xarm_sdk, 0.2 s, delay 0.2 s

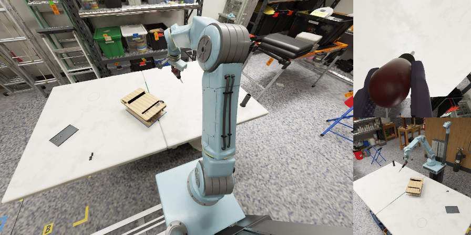R 636 -47 336, 25 -4 -97, 83 53 19, 34. Base. Camera 12 159 713, 59 -21 -78, -34 -94 0
arm.set_servo_cartesian([636.4, -46.9, 336.2, 168.6, 9.8, 120.5])
arm.set_gripper_position(403)
base.move(0.0, 0.0, 0.0)

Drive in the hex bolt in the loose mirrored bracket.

arm.set_servo_cartesian([665.9, 46.6, 334.8, 162.2, -0.4, 95.4])
arm.set_gripper_position(304)
base.move(0.0, 0.1, 0.0)
